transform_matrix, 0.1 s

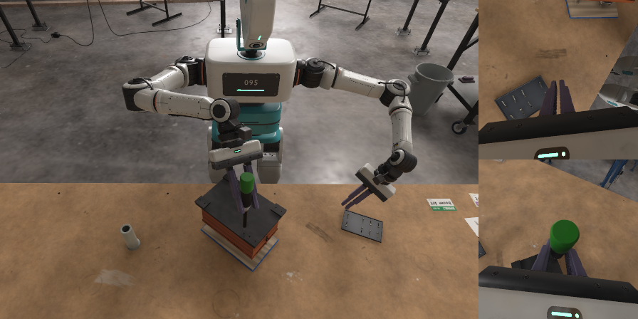R 631 -24 1109, 61 23 -76, 35 -94 0, 30. L 446 361 857, 2 -45 -89, -67 -66 32, 7. Base. Camera 1087 -64 1767, -69 2 -72, 1 100 2
right matrix: 0.709 0.354 0.610 0.631 0.266 -0.935 0.234 -0.024 0.653 -0.003 -0.757 1.109; gripper: 0.030
left matrix: 0.739 -0.674 0.015 0.446 -0.597 -0.664 -0.451 0.361 0.314 0.324 -0.893 0.857; gripper: 0.007
base: 0.000 0.000 0.000

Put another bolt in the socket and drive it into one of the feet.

right matrix: 0.710 0.351 0.610 0.630 0.265 -0.936 0.230 -0.024 0.652 -0.002 -0.758 1.099; gripper: 0.000
left matrix: 0.833 -0.552 0.025 0.453 -0.528 -0.809 -0.256 0.410 0.162 0.200 -0.966 0.839; gripper: 0.009
